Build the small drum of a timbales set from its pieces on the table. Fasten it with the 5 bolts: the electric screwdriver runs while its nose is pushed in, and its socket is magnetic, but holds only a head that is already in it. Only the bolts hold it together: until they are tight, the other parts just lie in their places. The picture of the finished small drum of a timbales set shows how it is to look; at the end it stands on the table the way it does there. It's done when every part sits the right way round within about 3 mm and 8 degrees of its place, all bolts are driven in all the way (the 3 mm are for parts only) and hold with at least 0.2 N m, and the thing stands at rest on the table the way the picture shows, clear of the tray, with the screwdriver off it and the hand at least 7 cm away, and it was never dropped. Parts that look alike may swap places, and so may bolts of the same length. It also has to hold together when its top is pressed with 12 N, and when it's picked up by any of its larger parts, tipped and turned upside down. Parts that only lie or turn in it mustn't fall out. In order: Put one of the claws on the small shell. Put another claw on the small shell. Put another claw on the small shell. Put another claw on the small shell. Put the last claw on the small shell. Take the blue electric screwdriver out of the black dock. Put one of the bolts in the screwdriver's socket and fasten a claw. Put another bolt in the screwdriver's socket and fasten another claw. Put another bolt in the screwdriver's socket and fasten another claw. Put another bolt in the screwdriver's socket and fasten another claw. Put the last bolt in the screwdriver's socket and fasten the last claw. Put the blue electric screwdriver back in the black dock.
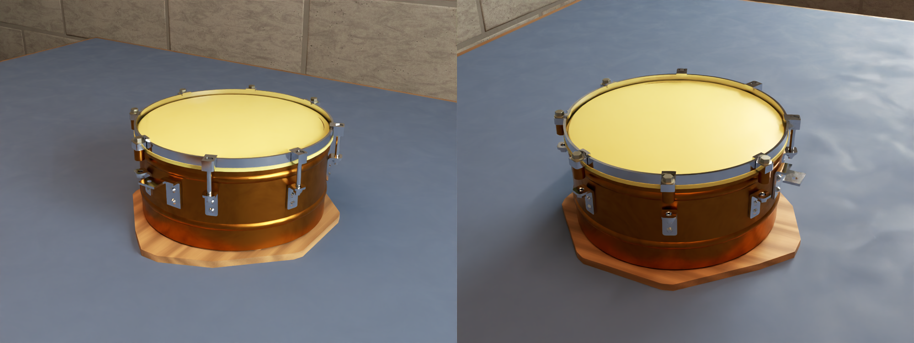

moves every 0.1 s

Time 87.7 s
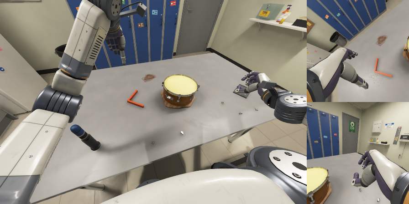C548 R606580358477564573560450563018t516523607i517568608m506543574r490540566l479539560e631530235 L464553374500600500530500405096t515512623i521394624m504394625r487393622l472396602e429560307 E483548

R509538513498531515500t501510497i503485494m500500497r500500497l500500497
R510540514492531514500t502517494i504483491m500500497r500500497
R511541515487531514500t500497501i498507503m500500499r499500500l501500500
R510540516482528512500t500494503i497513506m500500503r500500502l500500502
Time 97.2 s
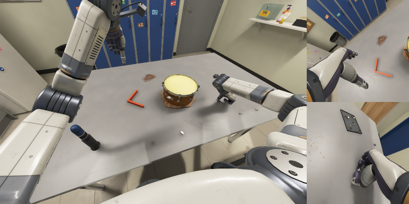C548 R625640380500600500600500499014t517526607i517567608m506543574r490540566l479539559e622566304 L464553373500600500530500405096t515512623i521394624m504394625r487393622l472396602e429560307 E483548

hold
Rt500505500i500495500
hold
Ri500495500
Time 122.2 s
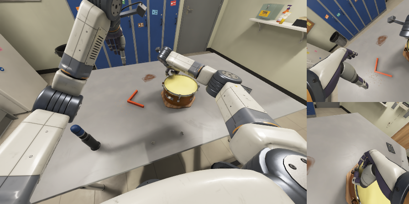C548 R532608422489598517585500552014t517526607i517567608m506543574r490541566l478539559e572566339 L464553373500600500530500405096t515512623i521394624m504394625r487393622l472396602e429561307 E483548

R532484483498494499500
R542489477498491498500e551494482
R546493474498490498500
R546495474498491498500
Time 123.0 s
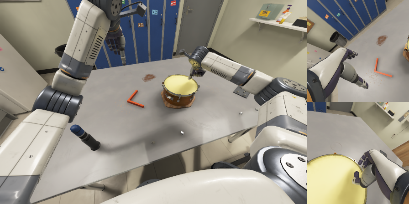C548 R568601401492599511570498572014t517526607i517567608m506543574r490541566l478539559e611562317 L464553373500600500530500405096t515512623i521394624m504394625r487393622l472396602e429560307 E483548

R547501473498492498500
R546501473499492498500
R546501472499492498500
R545501473498492499500
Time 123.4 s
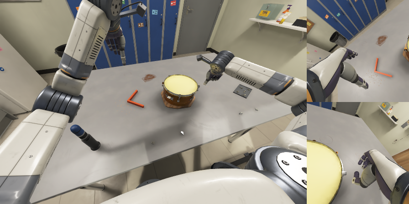C548 R588602389494599508560497580014t517526607i517567608m506543574r490541566l478539559e626557299 L464553373500600500530500405096t515512623i521394624m504394625r487393622l472396602e429561307 E483548

R545502474498492499500
R545502474498492498500
R545504474498492498500
R545505473499492498500e511486456
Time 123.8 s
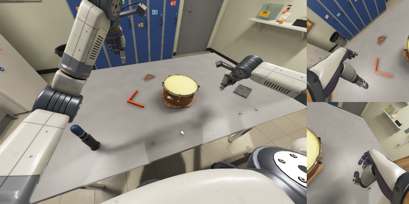C548 R607603378496600505550498587014t517526607i517567608m506543574r490541566l478539559e634550279 L464553373500600500530500405096t515512623i521394624m504394625r487393622l472396602e429561307 E483548

R545507474499492498500
R546508474499492498500
R547511474498492499500e503488465
R546514475498492499500
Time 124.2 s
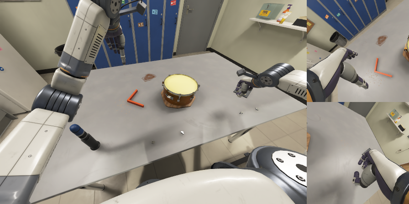C548 R627606367498600502539499592014t517526607i517567608m506543574r490541566l478539559e636544263 L464552374500600500530500405096t515512623i521394624m504394625r487393622l472396602e429560307 E483548

R543521476499492498500
R539529478499493498500
R529536483499495499500
R519544489
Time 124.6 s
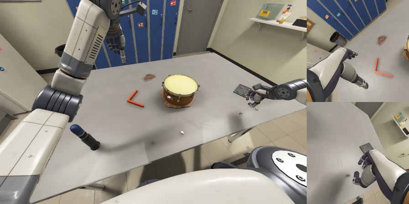C548 R643617357500600501530499596014t517526607i517567608m506543574r490541566l478539559e636542256 L464552374500600500530500405096t515512623i521394624m504394625r487393622l472396602e429560307 E483548

R511547495500499499500
R504543499
R501534501
R500523502
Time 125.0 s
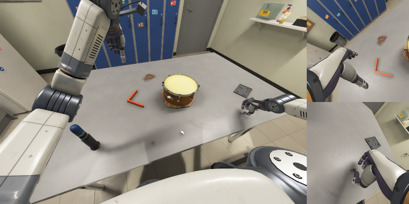C548 R646636356501600500529499596014t517526607i517567608m506543574r490541566l478539559e636544263 L464552373500600500530500405096t515512623i521394624m504394625r487393622l472396602e429560307 E483548

R501512504
R501503506
R501497507
R502495507
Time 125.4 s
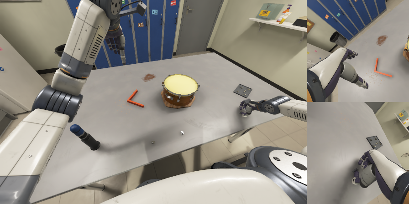C548 R647638358501600500529499596014t517526607i517567608m506543574r490541566l478539559e636546266 L464552373500600500530500405096t515512623i521394624m504394625r487393622l472396602e429560307 E483548

R502496504
R501497501
R500497496
R499498492e501500491
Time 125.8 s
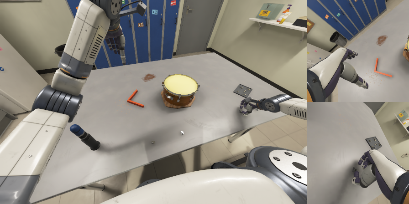C548 R647637359501600500529499596014t517526607i517567608m506543574r490541566l478539559e636545265 L464552373500600500530500405096t515512623i521394624m504394625r487393622l472396602e429560307 E483548

R498499492
hold
hold
hold
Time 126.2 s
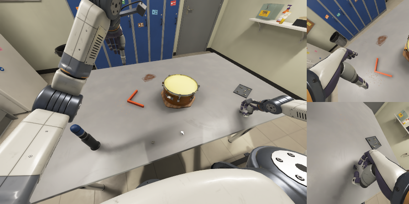C548 R647637357501600501529499596014t517526607i517567608m506543574r490541566l478539559e637546263 L464553374500600500530500405096t515512623i521394624m504394625r487393622l472396602e429560307 E483548

hold
hold
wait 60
R500502501500497501500
R500505502500493501500
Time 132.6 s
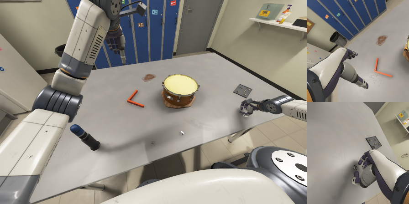C548 R647637357500600501527499596014t517526607i517567608m506543574r490541566l478539559e637546264 L464553374500600500530500405096t515512623i521394624m504394625r487393622l472396602e429560307 E483548

R501506501500492500500
R500506500500495500500
R500504500500498500500
hold
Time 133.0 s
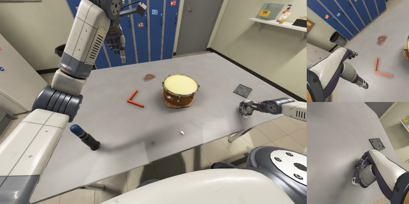C548 R647639357500600501519499598014t517526607i517567608m506543574r490541566l478539559e636546265 L464553374500600500530500405096t515512623i521394624m504394625r487393622l472396602e429560307 E483548

hold
Rt501503500i501497500
Rt501505500i501494500
hold
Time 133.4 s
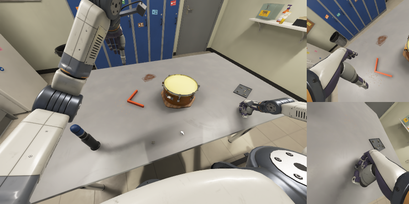C548 R647639357500600500519499598008t518530607i518563608m506543574r490541566l478539559e636546265 L464553374500600500530500405096t515512623i521394624m504394625r487393622l472396602e429560307 E483548

Rt500503500i500494500
Ri501494500
Rt500502500i501494500
Rt500503499i501494499
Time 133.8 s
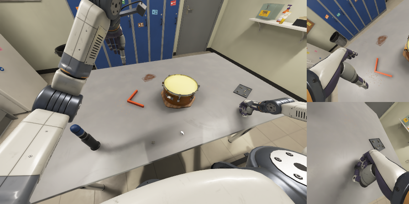C548 R647639357500600501519499598003t518532607i519557609m506543574r490541566l478539559e636546265 L464553374500600500530500405096t515512623i521394624m504394625r487393622l472396602e429560307 E483548

Rt500501500i500499499
Rt500501499i500498498m500500499r500500499
Rm500500497r500500497l501500498
Rt500502499i500496499
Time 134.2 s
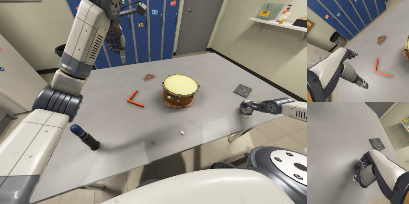C548 R647639357500600501519499598002t518533606i519556608m506543572r490541564l479539558e636546265 L464553374500600500530500405096t515512623i521394624m504394625r487393622l472396602e429560307 E483548

Rm500500497r500500497l501500497
Rl500501498
Rm500500498r500501498
hold
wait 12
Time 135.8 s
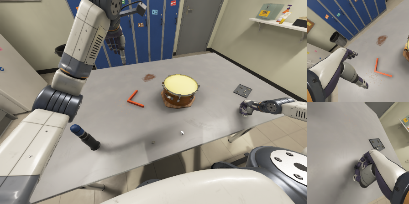C548 R647639357500600501519499598001t518533607i518556609m507543569r490541561l479540555e637546265 L464553374500600500530500405096t515512623i521394624m504394625r487393622l472396602e429560307 E483548

R499495500
R498488501
R492478507500497500500
R484472514500493500500
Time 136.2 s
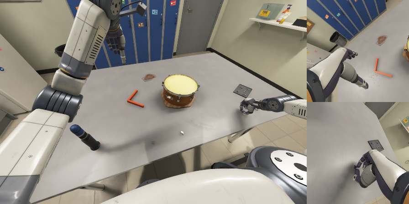C548 R645634359500600500518500598001t518533607i519555609m507543569r490541561l479540555e636545264 L464553374500600500530500405096t515512623i521394624m504394625r487393622l472396602e429560307 E483548

R474473521500490500500
R466476527500488500500
R462479531500488500500
R462482532500488501500
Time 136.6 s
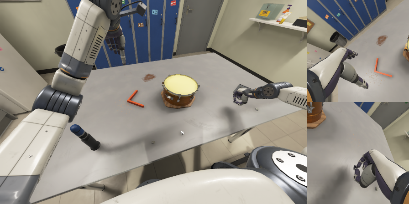C548 R632623369501600501502499600001t518533607i519555609m507543569r490541561l479540555e636547268 L464553374500600500530500405096t515512623i521394624m504394625r487393622l472396602e429560307 E483548

R461484531500488501500
R461485530500488500500
R461485531500488500500
R460485532500488500500
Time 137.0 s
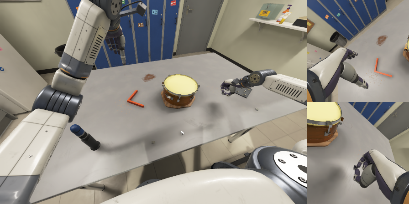C548 R615617383500600500483500599001t518534607i519555609m507543569r490541561l479540555e634552280 L464552374500600500530500405096t515512623i521394624m504394625r487393622l472396602e429560307 E483548

R460486532500488500500
R460486532500488500500
R461486532500489500500e483506537
R461487532501489500500
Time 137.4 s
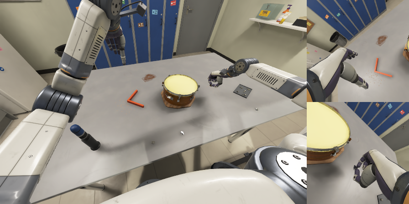C548 R598611396500600500466500594001t518534607i519555609m507543569r490541561l479540555e628557295 L464553373500600500530500405096t515512623i521394624m504394625r487393622l472396602e429561307 E483548

R461488532501488500500
R461490533500488500500
R464492531500489500500e473502536
R467495526500490500500
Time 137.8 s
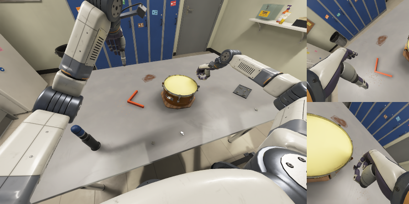C548 R582607410500600500450500587001t518534607i519555609m507543569r490541561l479540555e617559312 L464553374500600500530500405096t515512623i521394624m504394625r487393622l472396602e429561307 E483548

R476499518501493500500
R484505511
R494507505
R498507502
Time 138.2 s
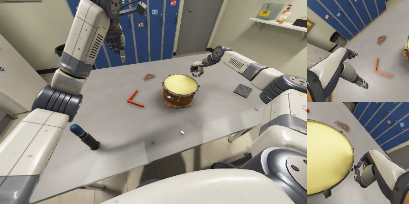C548 R574607416500600501445499584001t518534607i519555609m507543569r490541561l479540555e611559318 L464552374500600500530500405096t515512623i521394624m504394625r487393622l472396602e429560307 E483548

R500505500
R500503500
hold
hold
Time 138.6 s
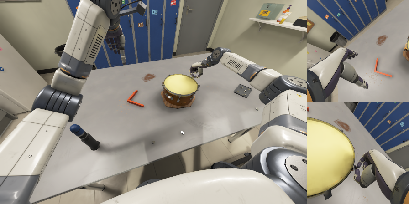C548 R574608416500600501445499584001t518534607i519555609m507543569r490541561l479540555e611559318 L464552374500600500530500405096t515512623i521394624m504394625r487393622l472396602e429560307 E483548

hold
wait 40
R500500499500503500500
R500501498500508499500
R500501498500508499500
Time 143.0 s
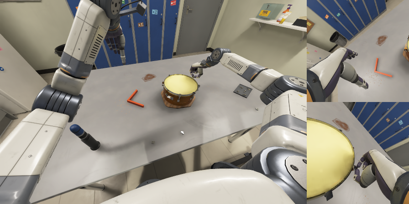C548 R574609416500600501450500586001t518534607i519555609m507543569r490541561l479540555e611559318 L464552373500600500530500405096t515512623i521394624m504394625r487393622l472396602e429560307 E483548

R499502499501504499500
R499503499
R499503499
R499502499
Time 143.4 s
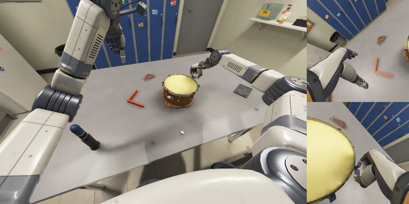C548 R574610415501600502453499588001t518534607i519555609m507543569r490541561l479540555e612559317 L464552373500600500530500405096t515512623i521394624m504394625r487393622l472396602e429560307 E483548

R499501499
R499501499
R500502500
R500503500
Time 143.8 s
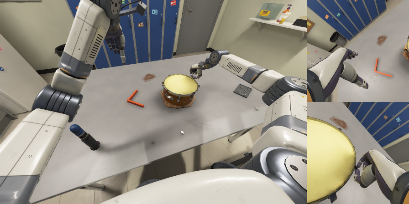C548 R574610415501600501453499588001t517534607i519555609m507543569r490541561l479540555e612559317 L464552373500600500530500405096t515512623i521394624m504394625r487393622l472396602e429560307 E483548

R500503500
R500502500
hold
R500502500
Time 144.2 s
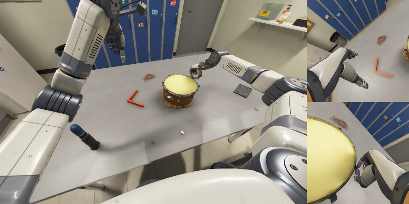C548 R574611415501600502453499588001t517534607i519555608m507543569r490541561l479540555e612559317 L464552374500600500530500405096t515512623i521394624m504394625r487393622l472396602e429560307 E483548

hold
hold
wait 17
Rt499502498
hold
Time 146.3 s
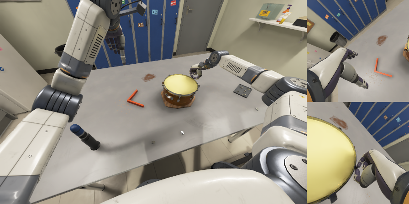C548 R574611415501600502453499588001t517534607i519555608m507543569r490541561l479540555e612560317 L464552374500600500530500405096t515512623i521394624m504394625r487393622l472396602e429560307 E483548

hold
hold
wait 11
Rt500501499
hold
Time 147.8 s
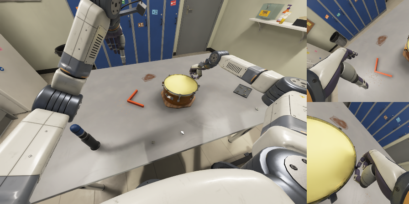C548 R574611415501600502453499588001t517534607i519555608m507543569r490541561l479540555e612560317 L464552374500600500530500405096t515512623i521394624m504394625r487393622l472396602e429560307 E483548

hold
hold
hold
hold
hold
hold
hold
hold
Ri500498499
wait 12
Rt501502498
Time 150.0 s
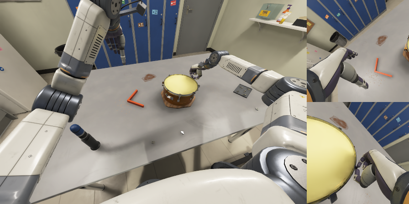C548 R574611415501600502453499588001t517534606i519555608m507543569r490541561l479540555e612560317 L464552374500600500530500405096t515512623i521394624m504394625r487393622l472396602e429560307 E483548

hold
hold
hold
Rt500501499
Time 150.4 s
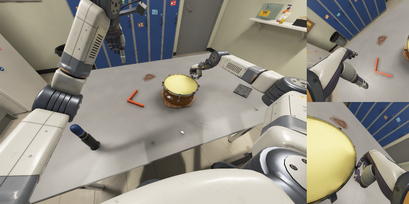C548 R574611415501600502453499588001t517534606i519556608m507543569r490541561l479540555e612560317 L464552374500600500530500405096t515512623i521394624m504394625r487393622l472396602e429560307 E483548

hold
hold
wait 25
Rt501501499
hold
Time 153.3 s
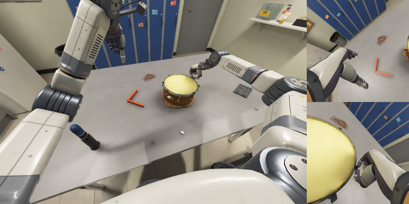C548 R574611415501600502453499588001t517534606i519556608m507543569r490541561l479540555e612560317 L464552374500600500530500405096t515512623i521394624m504394625r487393622l472396602e429560307 E483548

hold
hold
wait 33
Rt500501499i500498499
Rt500501500i500499500
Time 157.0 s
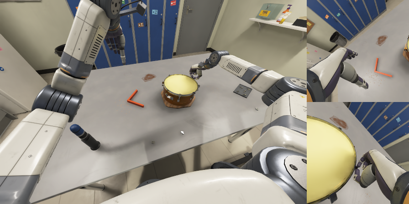C548 R574611415501600502453499588001t517534606i519556608m507543569r490541561l479540555e612560317 L464552374500600500530500405096t515512623i521394624m504394625r487393622l472396602e429560307 E483548

Rt500498500i500502500
Rt500496500i499504500
Rt500493501i499509500m500500501r500500501
Rt500496500i499508500m500500502r500500502l500500502
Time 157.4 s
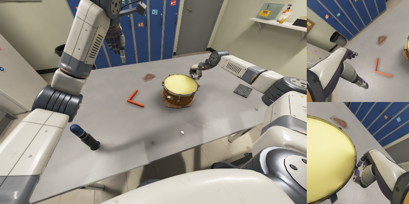C548 R574611415501600501453499588007t517530607i518560608m507543569r490541561l479540555e612560317 L464552373500600500530500405096t515512623i521394624m504394625r487393622l472396602e429560307 E483548

Rt500499500m500500502
Rm500500504r500500502
R500498500r500500502l500500502
R500493500
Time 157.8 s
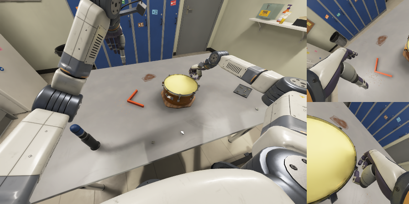C548 R574611415501600501453499588011t517528607i517566608m507543573r490541564l478540558e612560317 L464552374500600500530500405096t515512623i521394624m504394625r487393622l472396602e429560307 E483548

R500488500m500500501r500499501
R500485500r500499501l501499501
R500482500r500499501
R501480500
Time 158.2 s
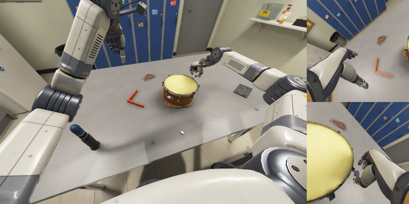C548 R574605415501600502453499588011t517529607i517566608m507543574r490540566l479539559e612558317 L464552374500600500530500405096t515512623i521394624m504394625r487393622l472396602e429560307 E483548

R502478500
R501480500
R499485500
R499492501
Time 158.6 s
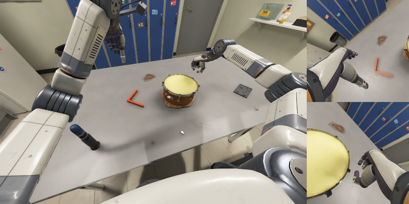C548 R574597415501600502453499588011t517529607i517566608m507543574r490540566l479539560e612556317 L464552374500600500530500405096t515512623i521394624m504394625r487393622l472396602e429560307 E483548

hold
hold
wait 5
Li499500500m500505500r500501500
Li497500500m500529496r500518501l500505503
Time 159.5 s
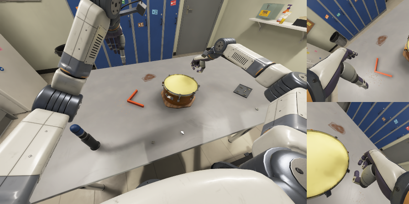C548 R574596415501600501453499588011t517529607i517566608m507543574r490540566l479539560e612556317 L464552374500600500530500405096t515512623i521394624m504395625r487393622l472396602e429560307 E483548

Li496500500m501553477r501547490l503533506
Li495500500m502551460r502562461l507560489
Lm502529457r502542450l507556459
Lm501509473r501515459l502527455
